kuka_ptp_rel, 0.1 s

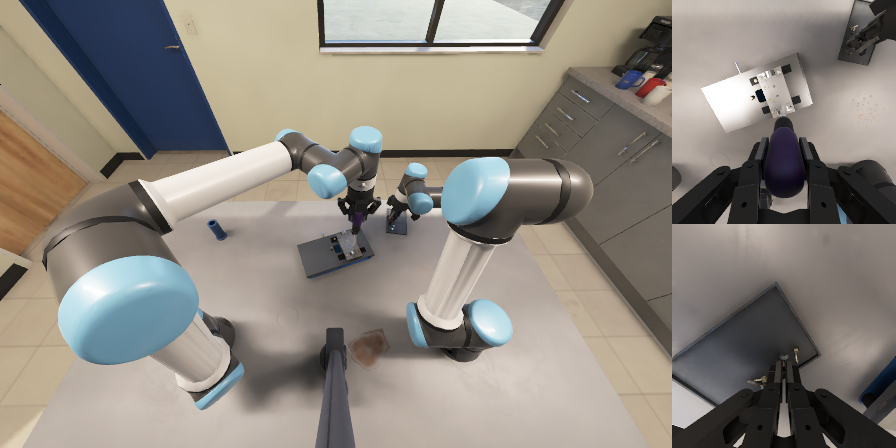R joints -2 18 120 134 82 -49, 543 -270 795, -6 14 -99, -72 67 14, 3. L joints 44 11 87 100 90 45, 378 -79 1041, 1 -1 -100, 0 -100 1, 34. Camera -86 -1 1616, 60 -1 -80, -1 -100 0

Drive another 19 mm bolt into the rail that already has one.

R: PTP_REL {A1 -1.60, A2 0.48, A3 -1.32, A4 -3.85, A5 -3.18, A6 3.93}
R: GRIP(0.0)
L: PTP_REL {A1 0.08, A2 2.85, A3 -4.49, A4 -1.65, A5 0.00, A6 0.08}
L: GRIP(24.6)
